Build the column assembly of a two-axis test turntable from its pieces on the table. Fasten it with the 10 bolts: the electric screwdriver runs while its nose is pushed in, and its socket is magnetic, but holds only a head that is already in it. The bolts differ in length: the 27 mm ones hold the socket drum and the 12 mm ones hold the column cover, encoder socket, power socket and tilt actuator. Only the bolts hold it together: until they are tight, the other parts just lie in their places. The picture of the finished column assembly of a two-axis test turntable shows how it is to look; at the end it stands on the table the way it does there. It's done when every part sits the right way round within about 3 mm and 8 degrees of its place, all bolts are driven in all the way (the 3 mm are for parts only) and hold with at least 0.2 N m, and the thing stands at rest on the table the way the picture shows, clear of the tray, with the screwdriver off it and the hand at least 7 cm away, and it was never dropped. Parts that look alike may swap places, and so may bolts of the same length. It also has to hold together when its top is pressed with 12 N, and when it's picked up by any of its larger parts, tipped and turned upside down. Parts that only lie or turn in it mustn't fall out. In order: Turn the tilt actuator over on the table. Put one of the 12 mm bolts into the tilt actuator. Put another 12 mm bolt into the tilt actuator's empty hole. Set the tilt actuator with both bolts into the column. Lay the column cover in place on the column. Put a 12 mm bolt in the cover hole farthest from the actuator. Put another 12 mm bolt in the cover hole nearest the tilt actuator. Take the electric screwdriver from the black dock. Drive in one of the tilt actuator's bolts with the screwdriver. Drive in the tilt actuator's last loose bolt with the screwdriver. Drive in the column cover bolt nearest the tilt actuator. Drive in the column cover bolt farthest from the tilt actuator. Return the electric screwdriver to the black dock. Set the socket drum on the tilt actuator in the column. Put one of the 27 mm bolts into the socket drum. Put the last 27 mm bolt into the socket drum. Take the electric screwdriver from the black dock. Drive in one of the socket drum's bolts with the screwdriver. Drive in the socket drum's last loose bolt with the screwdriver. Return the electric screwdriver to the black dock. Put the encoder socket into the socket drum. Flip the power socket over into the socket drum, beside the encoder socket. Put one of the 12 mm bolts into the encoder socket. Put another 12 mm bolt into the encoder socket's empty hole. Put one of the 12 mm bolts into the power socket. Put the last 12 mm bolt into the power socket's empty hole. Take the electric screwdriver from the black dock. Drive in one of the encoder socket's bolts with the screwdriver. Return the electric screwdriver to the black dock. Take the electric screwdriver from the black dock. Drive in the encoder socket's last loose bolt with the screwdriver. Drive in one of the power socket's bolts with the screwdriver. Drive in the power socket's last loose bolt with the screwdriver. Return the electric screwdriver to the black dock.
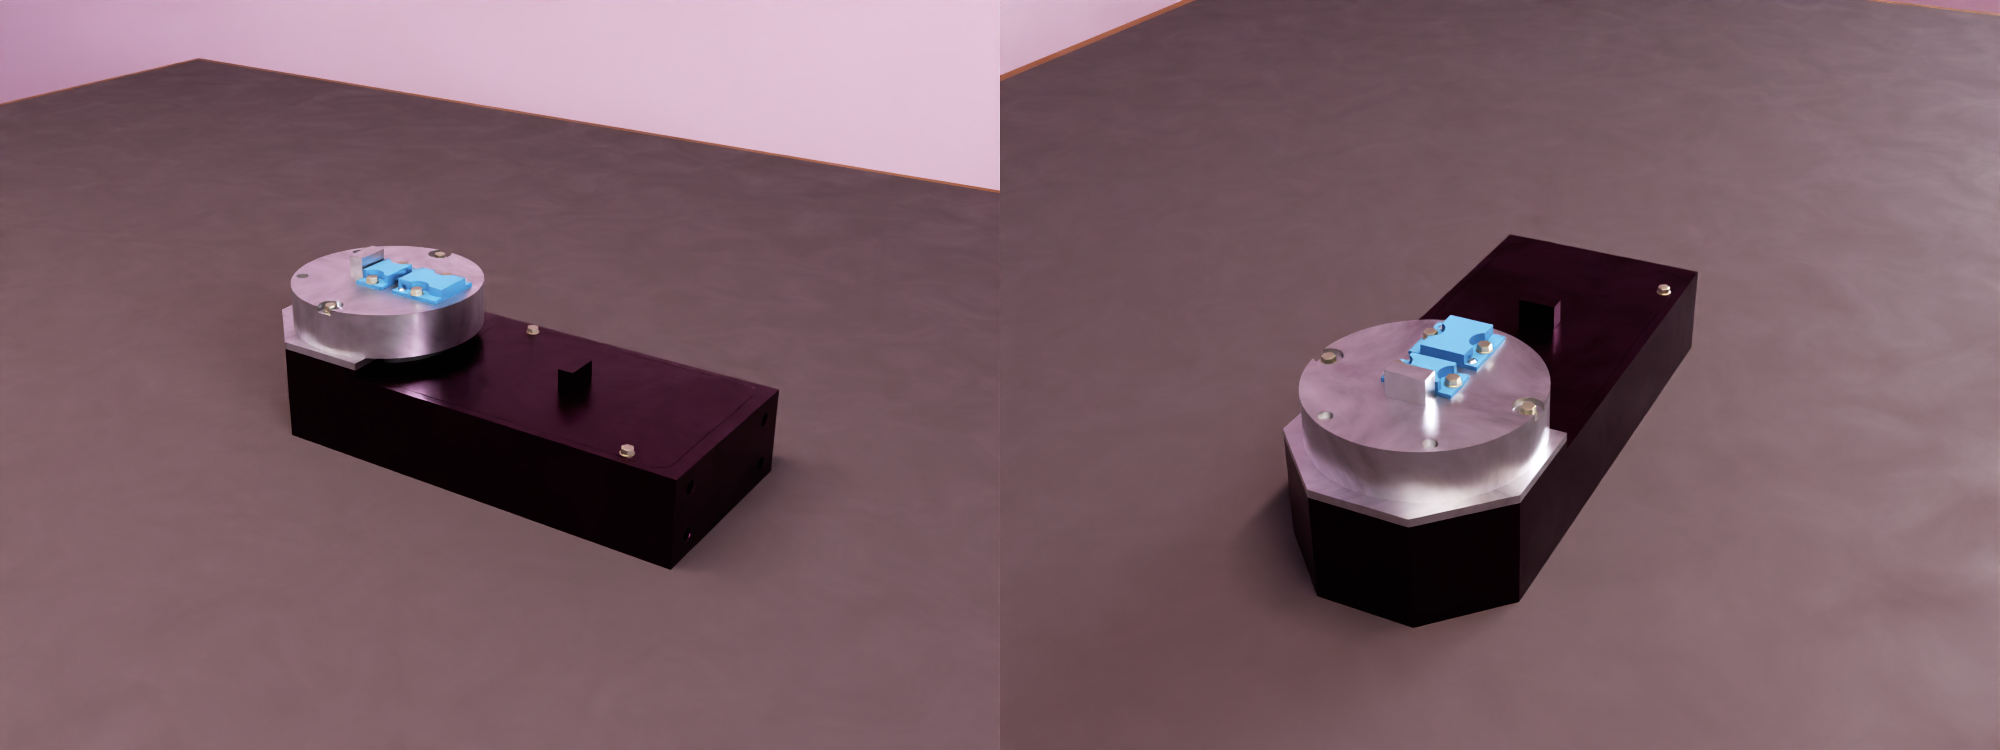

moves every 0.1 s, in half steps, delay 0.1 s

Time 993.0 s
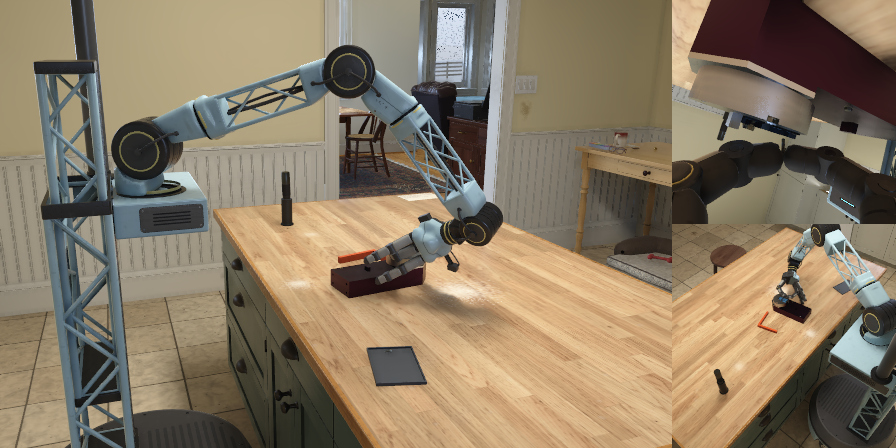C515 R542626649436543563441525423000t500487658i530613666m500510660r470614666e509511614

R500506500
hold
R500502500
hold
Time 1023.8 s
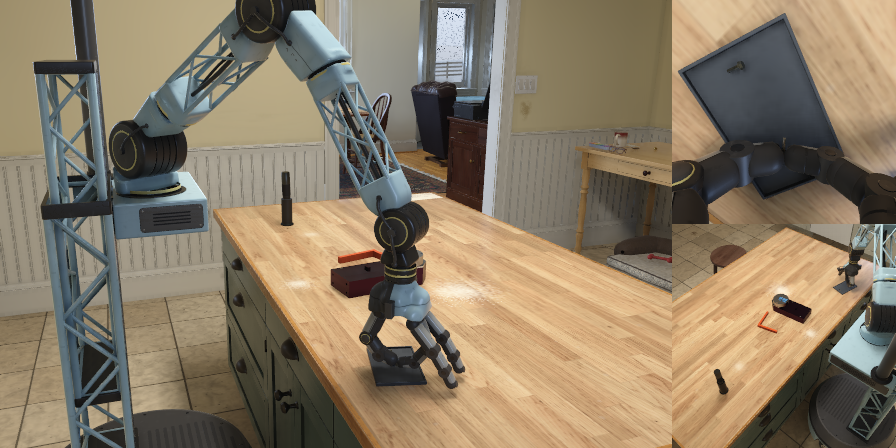C515 R532646526500600500592500460000t500487658i530613666m500510660r470613666e474481557

R502484522498506504500
R503480538495512508500
R506480560491520512500e531482573
R508480577489528516500e532486574
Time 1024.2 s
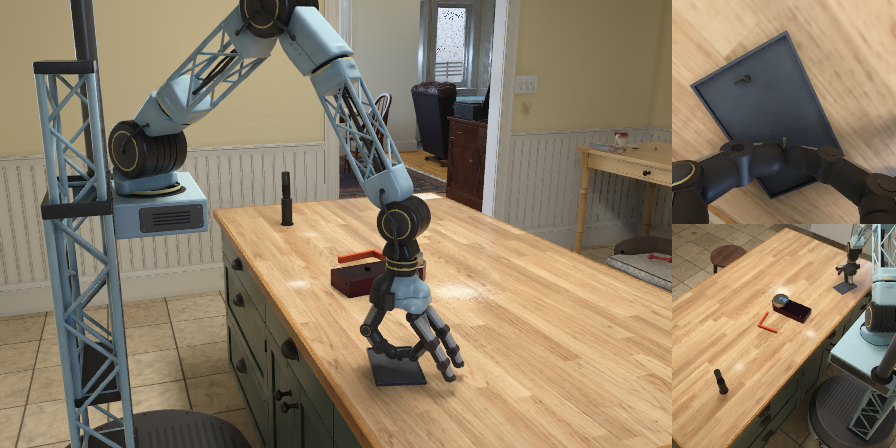C515 R532643531497600498590502456000t500487658i530613666m500510660r470613666e476479563

R511482590487532520500e530494568
R512482596485532521500e535500575
R512482599486534523500
R510482600489534523500
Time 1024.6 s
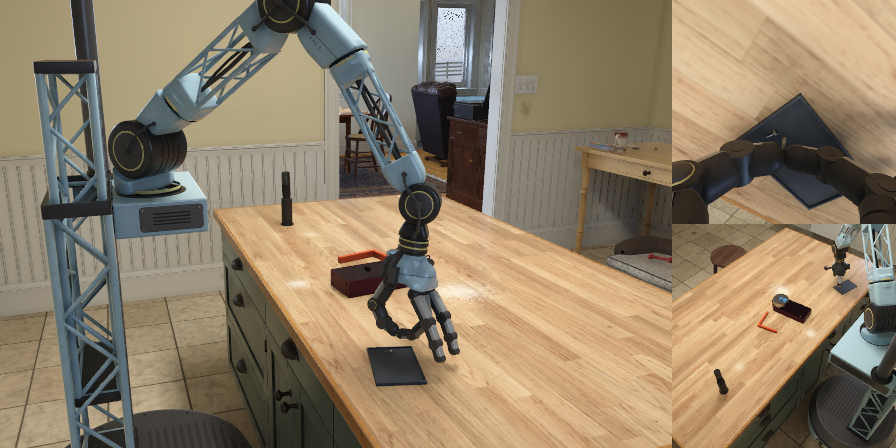C515 R534639548484598491577507437000t500487658i530613666m500510660r470613666e482477578

R512484599489536523500
R513486598491536524500
R514486599492536526500
R513486598495536526500e534536547
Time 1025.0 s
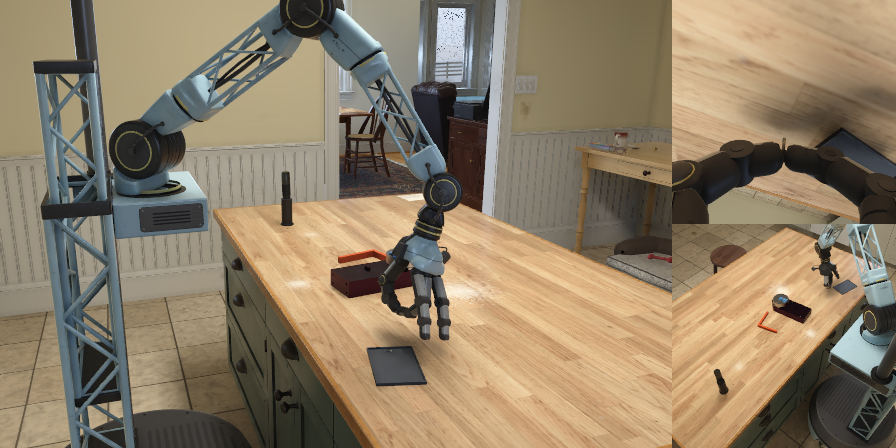C515 R535635569466593490556512418000t500487658i530613666m500510660r470613666e490480596

R510486597495536526500
R508484594497536525500
R508484596500538526500
R510482597501538525500
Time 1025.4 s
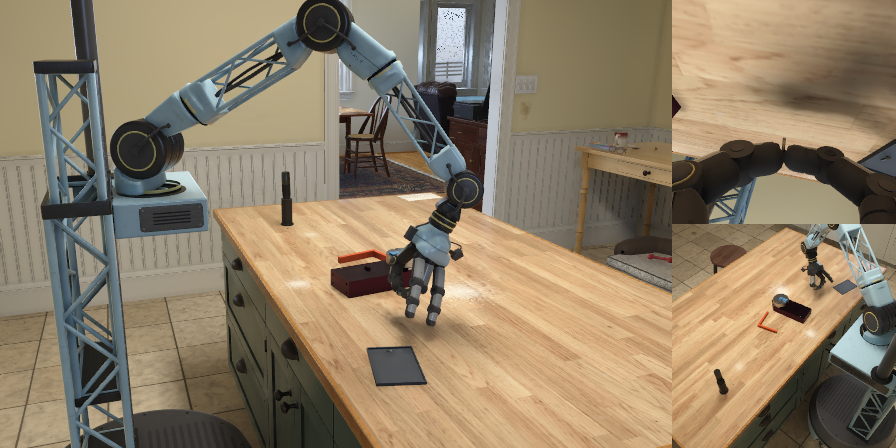C515 R537632589448585498530516406000t500487658i530613666m500510660r470613666e497487606

R513484598504538526500e525542510
R513484598504540526500
R512484596504540526500
R511484594506538525500
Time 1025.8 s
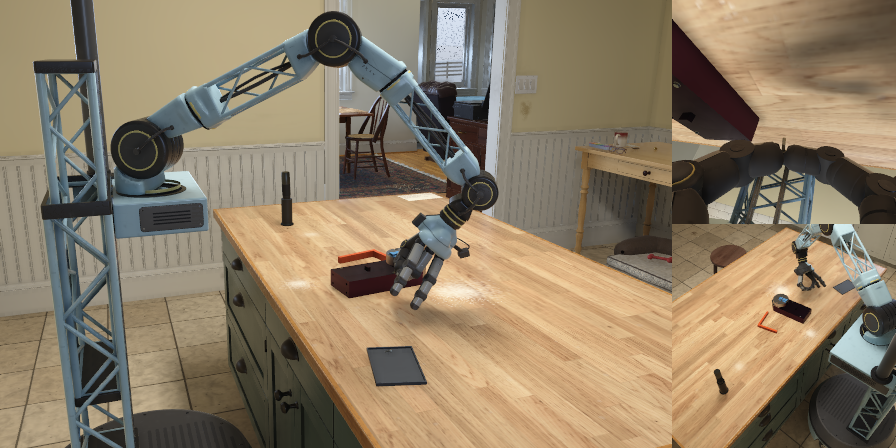C515 R539628610436575515500519402000t500487658i530613666m500510660r470613666e502495610

R509484591509538523500
R506486586511540521500
R505488584511540521500
R505490584511538521500
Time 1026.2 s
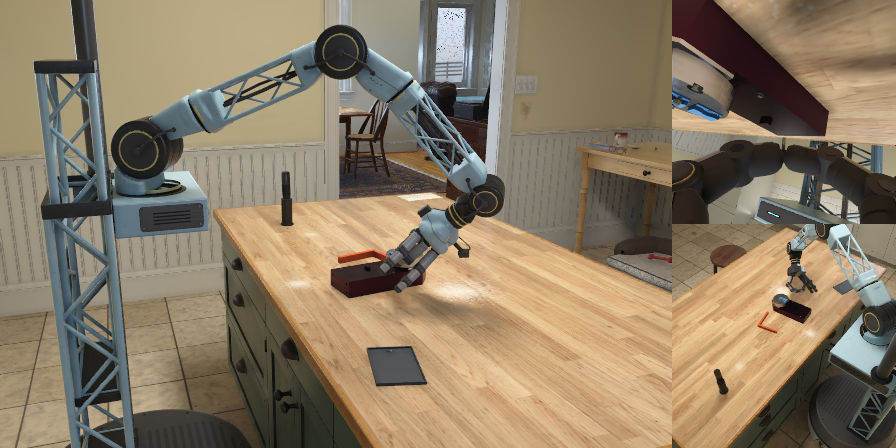C515 R541624630431563536470520407000t500487658i530613666m500510660r470613666e505501612

R506494574509534518500
R505496558507528515500
R503498538506520510500
R502504522
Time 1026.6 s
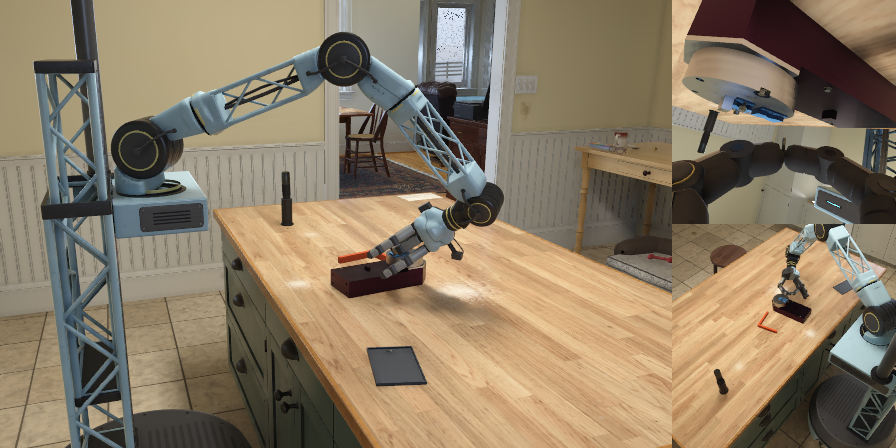C515 R542622646434552554447518417000t500487658i530613666m500510660r470613666e506504612

R501504509504506502500
hold
hold
hold
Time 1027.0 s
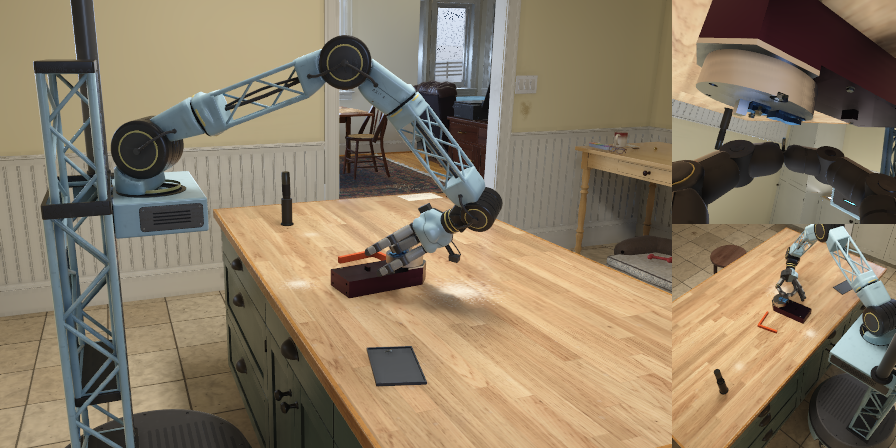C515 R542623649436549559442519421000t500487658i530613666m500510660r470613666e507505611

hold
R500500500
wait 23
R500502500
R497506499
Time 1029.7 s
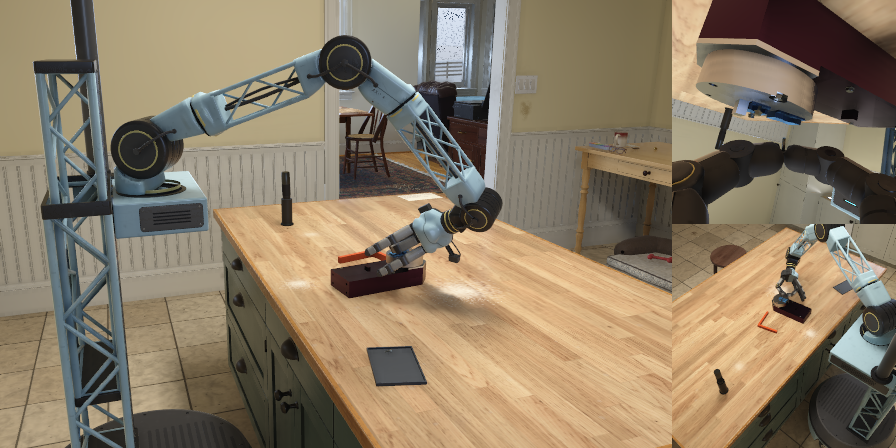C515 R542623649436549559442519421000t500487658i530613666m500510660r470613666e507505611

R497512499
R497516502e503508493
R498516501
R497512499
